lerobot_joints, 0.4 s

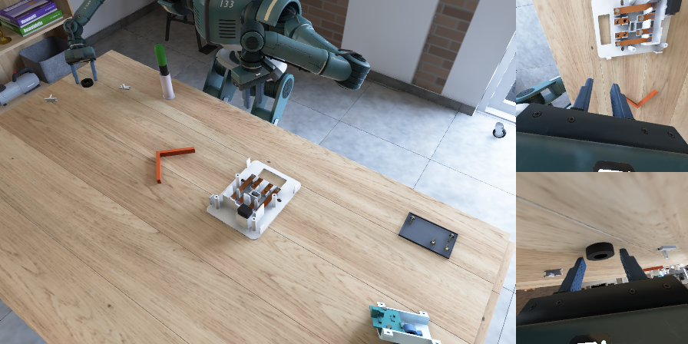R joints 107 97 -140 82 -31 52 78, 358 -506 23, 43 56 -71, -80 60 0, 60. L joints 82 73 -55 125 -76 113 124, 331 310 267, 0 0 -100, 94 -35 0, 31. Torso joints 342. Base. Camera 1104 867 1027, -55 -38 -75, -57 82 0
{"right_j1.pos": 106.7, "right_j2.pos": 96.5, "right_j3.pos": -140.2, "right_j4.pos": 81.8, "right_j5.pos": -31.3, "right_j6.pos": 52.1, "right_j7.pos": 77.9, "right_grip.pos": 55, "left_j1.pos": 81.8, "left_j2.pos": 73.4, "left_j3.pos": -55.4, "left_j4.pos": 125.5, "left_j5.pos": -75.6, "left_j6.pos": 113.0, "left_j7.pos": 123.9, "left_grip.pos": 29, "t1.pos": 342.0, "forward.pos": 0.0, "left.pos": 0.0, "turn_left.pos": 0.0}

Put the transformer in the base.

{"right_j1.pos": 106.4, "right_j2.pos": 95.3, "right_j3.pos": -141.7, "right_j4.pos": 81.7, "right_j5.pos": -29.2, "right_j6.pos": 50.7, "right_j7.pos": 76.4, "right_grip.pos": 55, "left_j1.pos": 81.8, "left_j2.pos": 73.3, "left_j3.pos": -55.4, "left_j4.pos": 125.4, "left_j5.pos": -75.6, "left_j6.pos": 113.0, "left_j7.pos": 124.0, "left_grip.pos": 29, "t1.pos": 342.0, "forward.pos": 0.0, "left.pos": -0.1, "turn_left.pos": 0.0}
